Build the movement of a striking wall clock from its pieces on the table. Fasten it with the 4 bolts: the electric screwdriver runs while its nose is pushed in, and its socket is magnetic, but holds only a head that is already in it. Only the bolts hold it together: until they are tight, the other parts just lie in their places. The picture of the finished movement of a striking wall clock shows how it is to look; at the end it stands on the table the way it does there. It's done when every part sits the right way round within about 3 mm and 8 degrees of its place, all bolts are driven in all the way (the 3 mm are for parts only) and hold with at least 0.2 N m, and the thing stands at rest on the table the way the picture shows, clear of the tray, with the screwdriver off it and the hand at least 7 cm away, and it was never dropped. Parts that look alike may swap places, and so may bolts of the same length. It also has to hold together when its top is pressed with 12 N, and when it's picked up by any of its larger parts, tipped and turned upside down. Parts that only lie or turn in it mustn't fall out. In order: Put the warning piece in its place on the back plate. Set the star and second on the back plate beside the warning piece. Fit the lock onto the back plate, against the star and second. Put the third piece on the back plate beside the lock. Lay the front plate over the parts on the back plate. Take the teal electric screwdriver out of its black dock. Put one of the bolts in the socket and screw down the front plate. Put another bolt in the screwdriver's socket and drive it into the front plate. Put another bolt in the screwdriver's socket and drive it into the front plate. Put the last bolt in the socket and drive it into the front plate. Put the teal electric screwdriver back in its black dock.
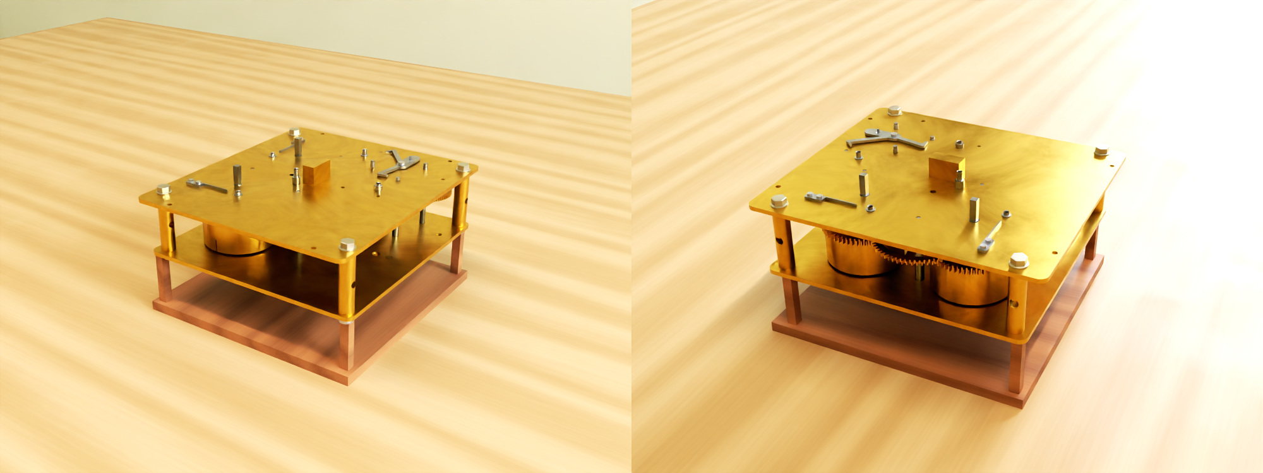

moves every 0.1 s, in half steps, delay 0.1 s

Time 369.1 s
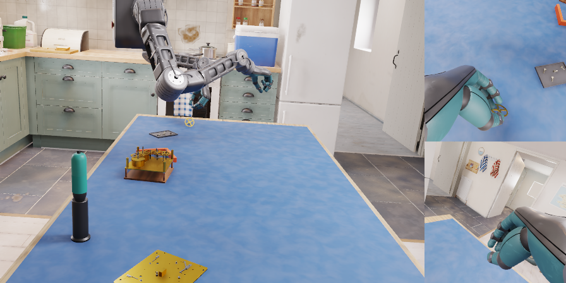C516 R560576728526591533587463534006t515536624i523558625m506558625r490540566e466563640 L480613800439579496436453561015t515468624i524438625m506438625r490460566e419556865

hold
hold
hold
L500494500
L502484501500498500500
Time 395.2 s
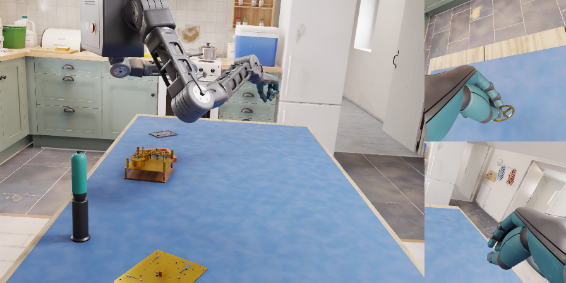C516 R558576674517591538576463554006t515536624i523558625m506558625r490540566e489563565 L477618803522589461540455420000t515459624i524446625m506447625r490457556e393563765

L500420506
L498418506
L497418503
L496424501
L498432501
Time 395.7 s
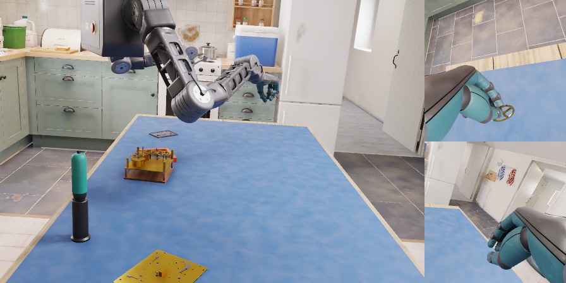C516 R558576674517591538576463554006t515536624i523558625m506558625r490540566e489563565 L477599804522590461540455420000t515459624i524446625m506447625r490457556e392559768

L499446502
L499462502
L499478502
hold
L500498500
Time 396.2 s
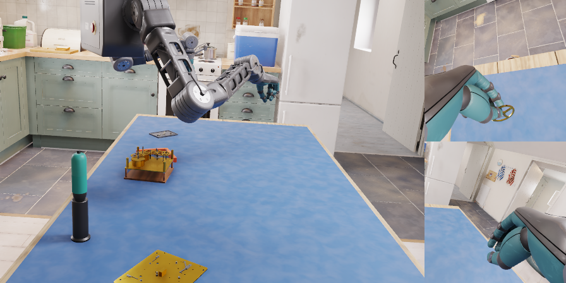C516 R558576674517591538576463554006t515536624i523558625m506558625r490540566e489563565 L476588805522589461540455420000t515459624i524446625m506447625r490457556e393557771

hold
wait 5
Rt500493500i500506500m500507500
hold
hold
hold
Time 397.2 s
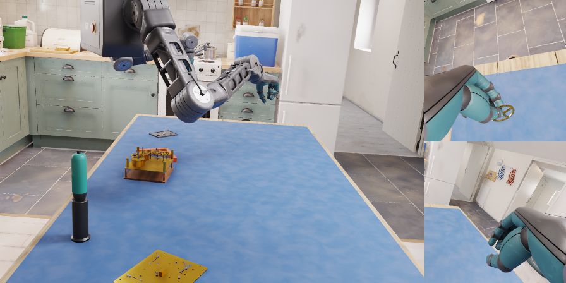C516 R558576674517591538576463554017t515531624i523563625m506564625r490540566e489563565 L476588805522589461540455420000t515459624i524446625m506447625r490457556e393557771

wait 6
Rt500497501i500504501r500500501
Rt500487502i500516503m500509502r500498508
Rt500473502i499530502m499522503r499502529
Rt500465499i498533499m498533502r498531552
Rt500470497i497523497m498532499r497558547
Ri498514497m499521497r499559526
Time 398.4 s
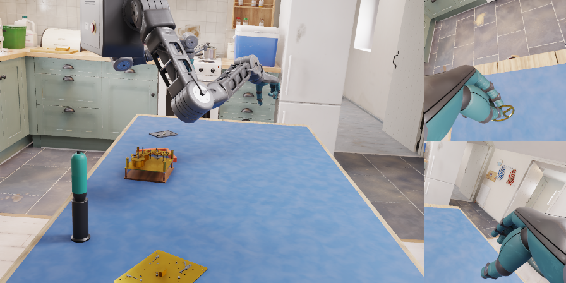C516 R558576674517591538576463554068t515505626i523592628m505585628r489542597e489563565 L476588805522589461540455420000t515459624i524446625m506447625r490457556e393557771

Rr499540504
Ri500503499r500518498
hold
hold
Ri499501499m500492500r500498500
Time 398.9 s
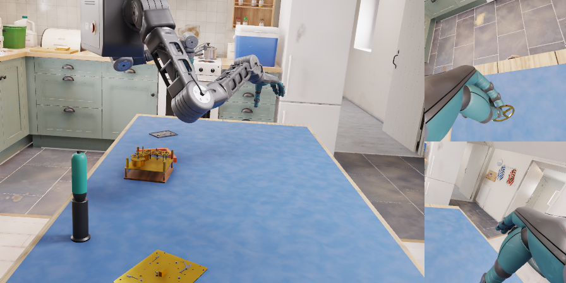C516 R558576674517591538576463554096t515488623i521604625m504606625r487606622e489563565 L476588805522589461540455420000t515459624i524446625m506447625r490457556e393557771

Ri497501499m500470494r500475500
Ri495502499m501447474r501445484
Rm502448453r502441458
Rm500469457r503461450
Ri498502499m501490475r502486464
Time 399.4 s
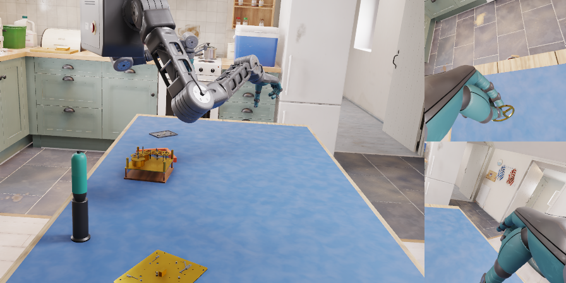C516 R558576674517591538576463554074t515487623i517605624m505548590r489545594e489563565 L476588805522589461540455420000t515459624i524446625m506447625r490457556e393557771

Rm501498493
Rm501500498r500499494
Rr500501495
Rt500512502i500484501m500500499
Ri500483499
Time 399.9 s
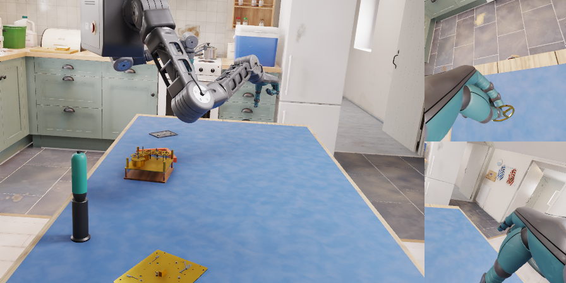C516 R558576674517591538576463554072t515488623i515605624m507544575r490540567e489563565 L476588805522589461540455420000t515459624i524446625m506447625r490457556e393557771

Rt500513501i500485496
Rt500509497i500486483
Rt500509492i501489485
Rt500511485i501490489
Rt501510485i502491497
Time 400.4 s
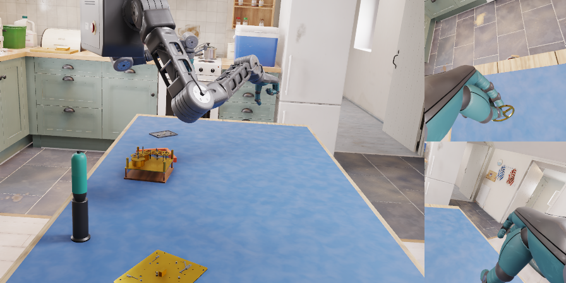C516 R558576674517591538576463554038t515508620i516577609m506543575r490540566e489563565 L476588805522589461540455420000t515459624i524446625m506447625r490457556e393557771

Rt501511489i501490499
Rt501511495i501488500
Rt501510498i501489500
Rt501510499i501495500
Ri501496500
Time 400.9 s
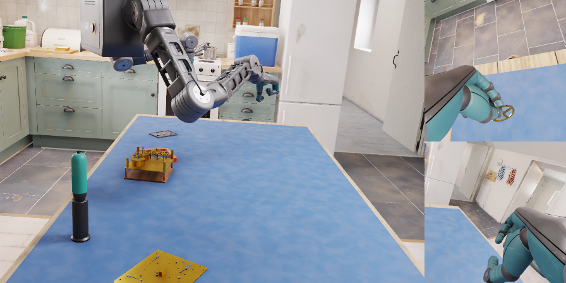C516 R558576674517591538576463554013t517524607i518562608m506543574r490540566e489563565 L476588805522589461540455420000t515459624i524446625m506447625r490457556e393557771

Rt500507500
Rt500504500i500499499
Rt501501498i501494497m500500499r500500499
Rt501508495i502488493m500500497r500500497
Rt502513493i503484491
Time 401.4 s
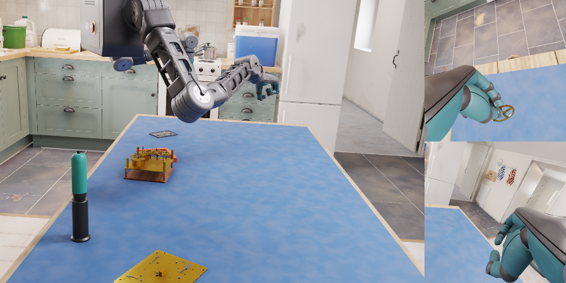C516 R558576674517591538576463554003t518532605i519557606m506543574r490540565e489563565 L476588805522589461540455420000t515459624i524446625m506447625r490457556e393557771

Ri502490495m500500497r500500497
Rt499497504i498509505m500500502r500500503
hold
hold
Rt500498501
